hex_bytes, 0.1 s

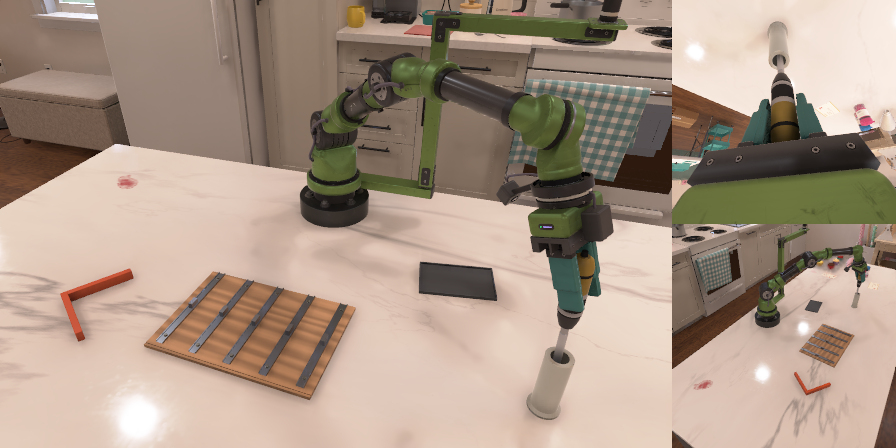R 307 414 476, 25 91 -32, 76 2 65, 35. Camera 632, 0 54 84, 100 1 0

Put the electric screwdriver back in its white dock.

8338008BC7EF830804FF2
